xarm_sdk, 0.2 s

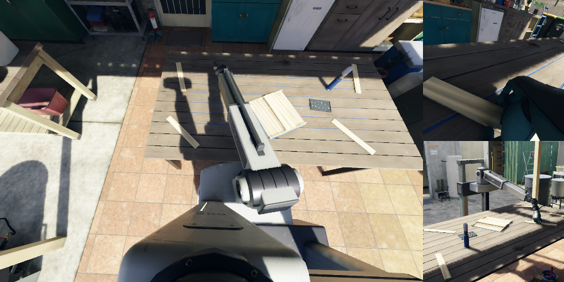R 895 96 3, 29 25 -92, 53 -85 -7, 24, tips 16 18 106, 16 78 105, 6 36 87, -8 31 78, -18 32 70. Base. Camera 10 173 884, 36 1 -93, 3 -100 0
arm.set_servo_cartesian([895.0, 95.9, 3.2, -175.8, -22.3, 30.2])
arm.set_gripper_position(222)
arm.move_thumb(15.8, 17.9, 106.2)
arm.move_index(16.2, 78.1, 104.9)
arm.move_middle(6.1, 36.3, 86.7)
arm.move_ring(-8.5, 31.4, 77.8)
arm.move_little(-17.9, 32.3, 70.2)
base.move(0.0, 0.0, 0.0)

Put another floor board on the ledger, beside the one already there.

arm.set_servo_cartesian([894.8, 95.6, 0.9, -175.8, -22.3, 30.3])
arm.set_gripper_position(219)
arm.move_thumb(15.5, 17.8, 106.6)
arm.move_index(16.1, 78.1, 104.9)
arm.move_middle(5.8, 36.6, 86.2)
arm.move_ring(-8.7, 31.0, 77.4)
arm.move_little(-17.9, 32.4, 70.5)
base.move(0.0, 0.1, 0.0)
